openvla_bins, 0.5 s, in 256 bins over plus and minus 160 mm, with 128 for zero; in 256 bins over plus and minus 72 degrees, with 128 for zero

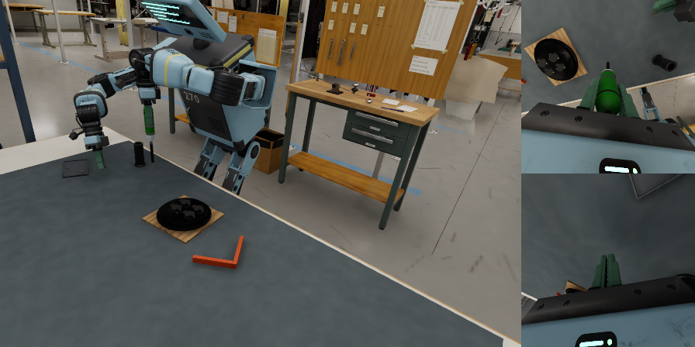R -632 -30 1295, 15 97 18, -16 -16 97, 2. L -402 -194 1169, -8 88 47, -38 -46 80, 33. Base. Camera 1466, 10 -88 -47

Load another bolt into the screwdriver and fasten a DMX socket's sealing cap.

217 126 118 136 174 95 0 128 128 128 128 128 128 0 128 128 128
